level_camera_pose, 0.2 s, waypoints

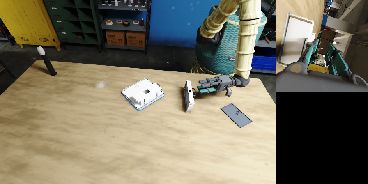R 367 607 605, -98 6 -16, -6 -100 0, 32. Base. Camera 750, 0 73 68, 100 1 0
R592652401402506484494400500032 B500500500

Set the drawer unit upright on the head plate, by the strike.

R597661403400503500497400500029
